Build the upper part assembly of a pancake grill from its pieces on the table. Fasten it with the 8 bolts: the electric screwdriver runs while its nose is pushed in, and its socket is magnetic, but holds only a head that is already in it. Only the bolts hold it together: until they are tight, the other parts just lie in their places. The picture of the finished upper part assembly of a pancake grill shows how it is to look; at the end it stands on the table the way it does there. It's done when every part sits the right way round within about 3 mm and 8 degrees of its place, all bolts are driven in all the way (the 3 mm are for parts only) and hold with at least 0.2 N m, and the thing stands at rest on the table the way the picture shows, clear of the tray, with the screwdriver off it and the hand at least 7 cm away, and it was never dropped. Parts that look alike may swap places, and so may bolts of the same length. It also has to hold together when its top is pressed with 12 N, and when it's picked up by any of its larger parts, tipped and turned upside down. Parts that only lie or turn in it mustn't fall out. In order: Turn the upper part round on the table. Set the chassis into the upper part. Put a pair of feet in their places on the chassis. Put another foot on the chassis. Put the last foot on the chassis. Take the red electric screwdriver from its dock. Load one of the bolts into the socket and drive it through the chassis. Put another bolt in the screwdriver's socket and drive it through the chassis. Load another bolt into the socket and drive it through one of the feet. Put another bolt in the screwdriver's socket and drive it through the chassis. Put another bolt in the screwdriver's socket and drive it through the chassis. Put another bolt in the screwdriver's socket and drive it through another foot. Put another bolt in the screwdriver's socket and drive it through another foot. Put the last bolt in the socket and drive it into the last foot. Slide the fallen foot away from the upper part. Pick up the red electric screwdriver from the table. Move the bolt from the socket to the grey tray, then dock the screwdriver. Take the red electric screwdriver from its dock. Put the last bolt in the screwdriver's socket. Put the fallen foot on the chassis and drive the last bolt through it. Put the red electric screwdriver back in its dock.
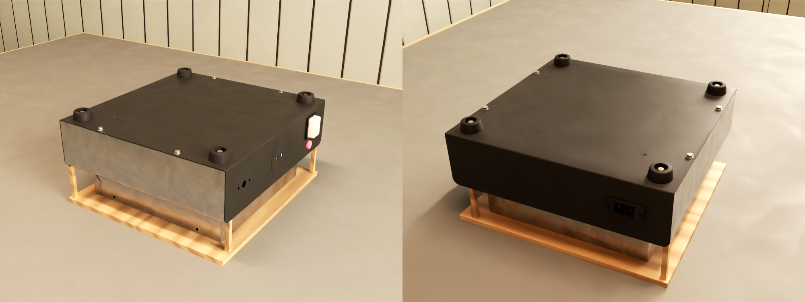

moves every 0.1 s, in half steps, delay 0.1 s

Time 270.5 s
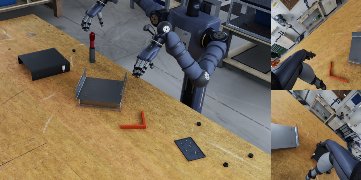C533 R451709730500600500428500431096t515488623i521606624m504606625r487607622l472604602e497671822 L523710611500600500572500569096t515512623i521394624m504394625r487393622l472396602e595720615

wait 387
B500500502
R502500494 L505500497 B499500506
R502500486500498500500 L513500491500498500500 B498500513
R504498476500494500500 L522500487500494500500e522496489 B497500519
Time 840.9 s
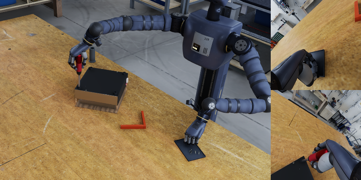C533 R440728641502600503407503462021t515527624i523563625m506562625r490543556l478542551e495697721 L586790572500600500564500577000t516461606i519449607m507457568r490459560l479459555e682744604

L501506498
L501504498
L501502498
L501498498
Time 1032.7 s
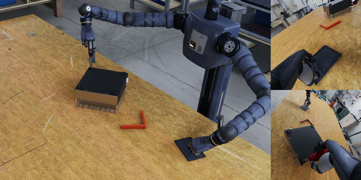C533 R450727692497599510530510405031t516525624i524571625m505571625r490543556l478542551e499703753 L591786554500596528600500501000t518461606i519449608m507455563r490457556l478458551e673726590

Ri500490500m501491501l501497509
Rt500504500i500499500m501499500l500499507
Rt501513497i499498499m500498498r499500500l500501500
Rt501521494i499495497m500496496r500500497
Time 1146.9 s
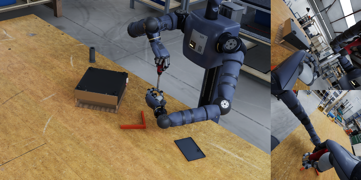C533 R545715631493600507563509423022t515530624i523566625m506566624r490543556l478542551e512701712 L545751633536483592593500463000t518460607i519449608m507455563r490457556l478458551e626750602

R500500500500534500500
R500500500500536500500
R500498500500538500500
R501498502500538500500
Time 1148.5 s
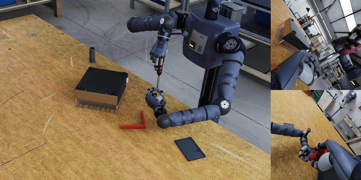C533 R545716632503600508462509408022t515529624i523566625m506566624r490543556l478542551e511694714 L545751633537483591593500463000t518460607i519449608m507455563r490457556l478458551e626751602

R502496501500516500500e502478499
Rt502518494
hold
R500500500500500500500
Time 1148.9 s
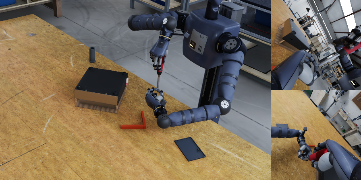C533 R545715632504600508451509413022t515530624i523566625m506567624r490543556l478542551e512691713 L545750633537483591593500463000t518460607i519449608m507455563r490457556l478458551e625751602

hold
hold
hold
hold
hold
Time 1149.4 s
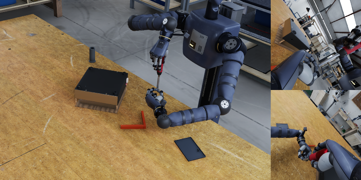C533 R545715632504600508451509413022t515529623i523566625m506566624r490543556l478542551e512691713 L545751633537483591593500463000t518460607i519449608m507455563r490457556l478458551e625751602

hold
hold
hold
hold
hold
Rt503518493
hold
Rt503519494
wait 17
Lt502488493i502511493
Lt500499499i500501499
Lt500501500i500499500
Lt500503500i500497500
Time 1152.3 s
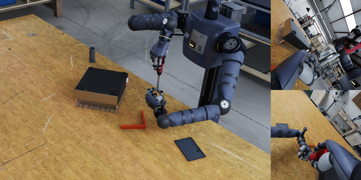C533 R545715632504600508451509413022t515529624i523566625m506566624r490543556l478542551e512691713 L545751633537483591593500463000t518461607i519448608m507455563r490457556l478458551e625751602

Lt500504500i500496500
Lt500507500i499492500m500501502r500501502l500501501
Lt500504500i499494500m500501506r500502504l500501503
Lt500501500r500503505l500501503
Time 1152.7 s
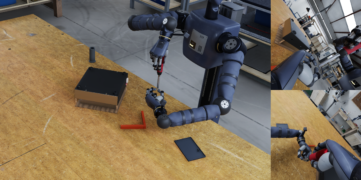C533 R545715632504600508451509413022t516529624i523566625m506566624r490543556l478542551e512691713 L545751633536483592593500463002t518466606i519442608m507456564r490457557l478459551e625751602

Lm499500506r500502506l501501505
R500496500 Lm499500506r500500504
R500492500 L500500500r500500504l500500503
R500484500 L499500498m500500502l500500502e499506504
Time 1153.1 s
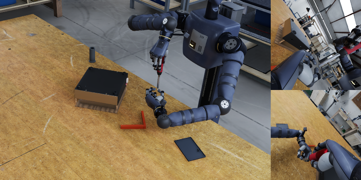C533 R545715631504600508451509413022t516529624i523566625m506566624r490543556l478542551e512691713 L545751633536483592593500463003t518466607i518440608m506456572r490459563l479460557e625751602

R498478506 L496500493m500500501r500500502l500501502
R492474512e496476513 L494502484l501501502e485504508
R482476522e488464530 L493504473498500499500m500500501r500500501
R468488535e479474546 L496510462494500500500l500500501
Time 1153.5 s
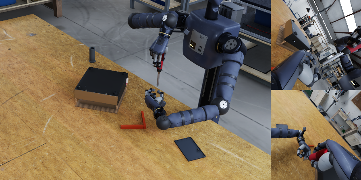C533 R544711633504600508451509413022t516529624i523567625m506566624r490543556l478542551e512688714 L544751630536483592593500463003t518466607i518440608m506457574r490459565l479461559e624751603

R456500548 L503512451489498503500
R446508560 L515516446482498505500
R441510565 L526518443473498507500
R438514566 L537518442468496510500
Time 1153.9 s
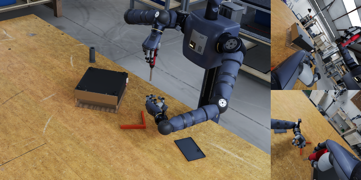C533 R534712644504600508451508413022t516529624i523567625m506566624r490543556l478542551e506687725 L546755620535493593593499464003t518466607i518440608m506457574r490460566l479461560e621748601

R438512568 L546518440466496509500
R439512572e480518588 L548520439466496509500
R438514574 L546520438466496509500
R437516572 L547518440464496511500
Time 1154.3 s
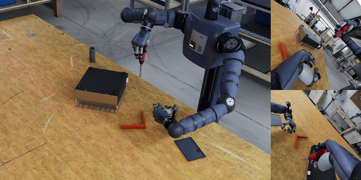C533 R520715659504600508451509413022t516530624i523566625m506566624r490543556l478542551e500692743 L555760607532519593595497468003t518466607i518440608m506457574r490460566l479461560e628743595

R437516570 L547518442464496511500
R438514568 L545520442466496509500
R443510563 L543520441466496509500
R449508557 L544518439466496509500e542472483
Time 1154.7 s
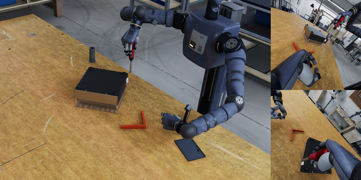C533 R507719673504600508451509413022t516530624i523566625m506566624r490543556l478542551e499697762 L565765594527544586596496472003t518466607i518440608m506457574r490460566l479461560e637738591

R461506545 L546520440466496509500
R473504532 L547522440466496509500
R485502519 L546522440464496509500
R494500507499502502500 L544522439464496509500
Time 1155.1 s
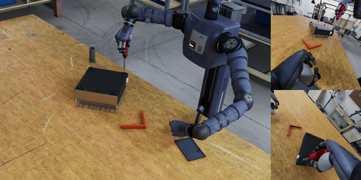C533 R499720682504600508451509413022t516530624i523566625m506566624r490543556l478542551e501700774 L574771580520566572597496476003t518466607i518440608m506457574r490460566l479461560e646733588

L543522441466496509500
R500498500 L543522443466496511500
L543520443466496511500
L546522444464496509500
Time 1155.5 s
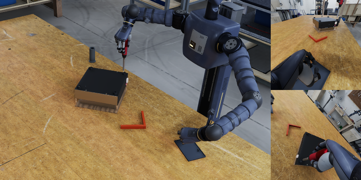C533 R498720683503600508450508414022t516530624i523566625m506566624r490543556l478542551e501700775 L583776567513584553598498480003t518466607i518440608m506457574r490460566l479461560e655730587

Rt501518493 L544522446467496507500
L540520453471496509500
Rt501518494 L531516463477498508500e532482503
L524510473484498504500
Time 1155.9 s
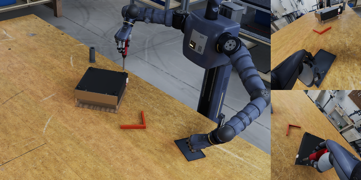C533 R498720683503600508450508414022t516529623i523566625m506566624r490543556l478542551e501700775 L592781555506594533599499483003t518466607i518440608m506457574r490460566l479461560e665727588

L515506483491498502500
hold
hold
hold
hold
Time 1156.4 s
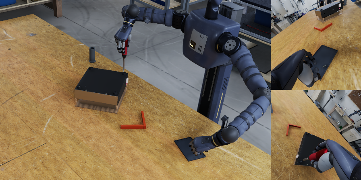C533 R498720683503600508450508414022t515529623i523566625m506566624r490543556l478542551e501700775 L594783552505596528599500484003t518466607i518440608m506457574r490460566l479461560e668725588

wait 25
Rt501518494
hold
hold
hold
R502498501
R503500503
R505504505
R504506507
R504508507
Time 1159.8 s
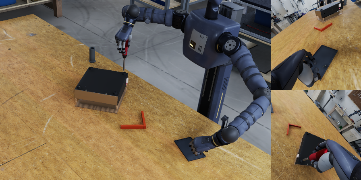C533 R499721683503600508450508414022t515529623i523566625m506566624r490543556l478542551e501700775 L594783552505596528599500484003t518466607i518440608m506457574r490460566l479461560e668725588

R504508507
R503508505
R501506502
R501504502
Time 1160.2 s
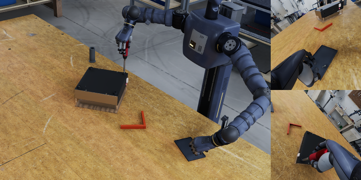C533 R500723684503600508450508414022t515529623i523566625m506566624r490543556l478542551e502701777 L594783552505596528599500484003t518466607i518440608m506457574r490460566l479461560e668725588

R501504502
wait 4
R502504501
hold
Rt501518494
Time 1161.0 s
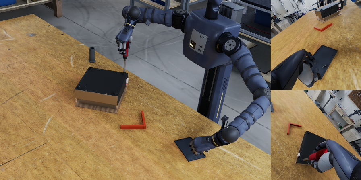C533 R500724685503600507450508414022t515529623i523566625m506566624r490543556l478542551e502701778 L594783552505596528599500484003t518466607i518440608m506457574r490460566l479461560e668725588

hold
R500502500
R499498502
R499496502
R500494500
hold
R501496498
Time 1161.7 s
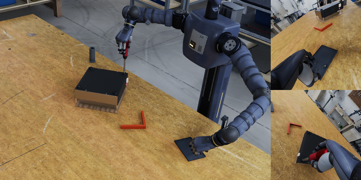C533 R500723685503600508450508414022t515529623i523566625m506566624r490543556l478542551e502701778 L594783552505596528599500484003t518466607i518440608m506457574r490460566l479461560e668725588

R501500498
hold
R502502501
R502502501
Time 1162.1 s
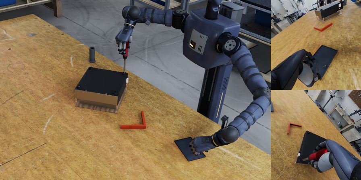C533 R500724684503600508450508414022t515529623i523566625m506566624r490543556l478542551e502701777 L594783552505596528599500484003t518466607i518440608m506457574r490460566l479461560e668725588

R502504501
hold
hold
hold
hold
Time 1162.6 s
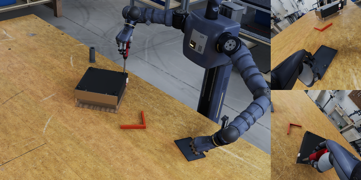C533 R500724684503600507450508414022t515529623i523566625m506566624r490543556l478542551e502701777 L594783552505596528599500484003t518466607i518440608m506457574r490460566l479461560e668725588

hold
hold
R499500502
R499496502
R500496500
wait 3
R500500500
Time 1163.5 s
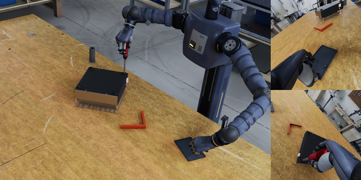C533 R500723684503600508450508414022t515529623i523566625m506566624r490543556l478542551e502701777 L594783552505596528599500484003t518466607i518440608m506457574r490460566l479461560e668725588

R500502500
R500502500
R500504500
hold
hold
Rt502518494
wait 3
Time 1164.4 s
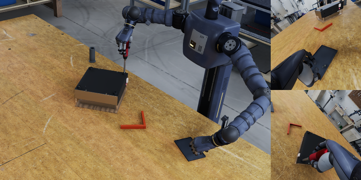C533 R500724684503600508450508414022t515529623i523566625m506566624r490543556l478542551e502702777 L594783552505596528599500484003t518466607i518440608m506457574r490460566l479461560e668725588

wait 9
R499500502
R499496502
R500494500
hold
hold
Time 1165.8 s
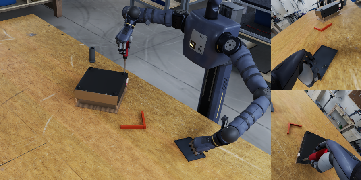C533 R500723684503600508450508414022t515529623i523566625m506566624r490543556l478542551e502701777 L594783552505596528599500484003t518466607i518440608m506457574r490460566l479461560e668725588

R500498500
R500500500
R500502500
R502504501
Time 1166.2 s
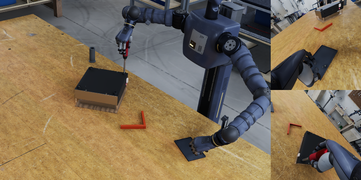C533 R500723684503600508450508414022t515529623i523566625m506566624r490543556l478542551e502701777 L594782552505596528599500484003t518466607i518440608m506457574r490460566l479461560e668725588

R502504501
hold
R500504500
hold
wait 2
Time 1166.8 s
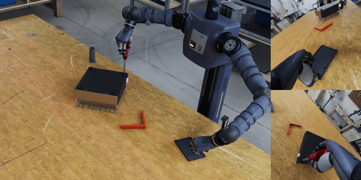C533 R500724684503600507450508414022t515529623i523566625m506566624r490543556l478542551e502702777 L594783552505596528599500484003t518466607i518440608m506457574r490460566l479461560e668725588

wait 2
R500500500
R498496499
R496490499
R496484499
R498482499
R496486499
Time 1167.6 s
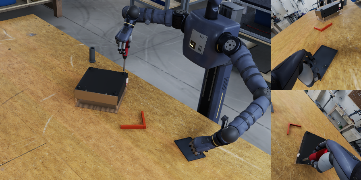C533 R499722684503600508450508414022t515529623i523566625m506566624r490543556l478542551e502701776 L594783552505596528599500484003t518466607i518440608m506457574r490460566l479461560e668725588

hold
R498496499
hold
hold
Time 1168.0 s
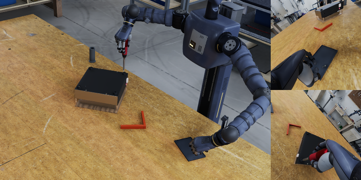C533 R499721684503600508450508414022t515529623i523566625m506566624r490543556l478542551e501700776 L594783552505596528599500484003t518466607i518440608m506457574r490460566l479461560e668725588

hold
hold
hold
hold
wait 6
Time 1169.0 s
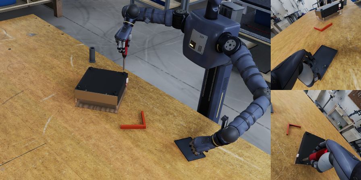C533 R499721684503600508450508414022t515529623i523566625m506566624r490543556l478542551e501700776 L594783552505596528599500484003t518466607i518440608m506457574r490460566l479461560e668725588

hold
hold
hold
hold
hold
hold
Rt501518494
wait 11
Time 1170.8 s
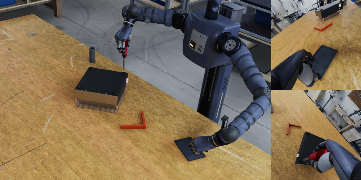C533 R499721684503600508450508414022t515529623i523566625m506566624r490543556l478542551e501700776 L594783552505596528599500484003t518466607i518440608m506457574r490460566l479461560e668725588

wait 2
R502500501
R504502501
R506506502
R506508502
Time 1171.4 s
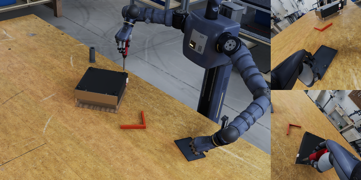C533 R499721684503600508450508414022t515529623i523566625m506566624r490543556l478542551e501701776 L594783552505596528599500484003t518466607i518440608m506457574r490460566l479461560e668725588

R506508502
R504508501
R502508501
R502506501
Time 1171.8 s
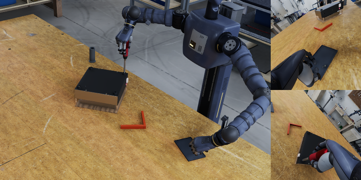C533 R500723684503600508450508414022t515529623i523566625m506566624r490543556l478542551e502701777 L594783552505596528599500484003t518466607i518440608m506457574r490460566l479461560e668725588

hold
R500504500
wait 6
R500500500
R500496500
R500496500
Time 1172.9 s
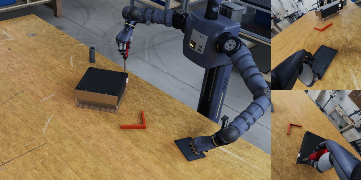C533 R500724684503600508450508414022t515529623i523566625m506566624r490543556l478542551e502702776 L594783552505596528599500484003t518466607i518440608m506457574r490460566l479461560e668725588

R499496502
hold
Ri499491497
R500500500
